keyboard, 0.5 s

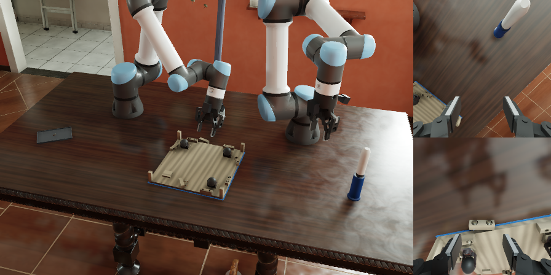R 3 1018 1563, -24 91 -35, 82 0 -57, 62. L 379 779 1198, 0 100 1, 43 1 -90, 63. Camera 1075, 0 56 83, 100 -1 0

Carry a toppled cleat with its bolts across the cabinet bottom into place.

R> d1 f4 e1 j1
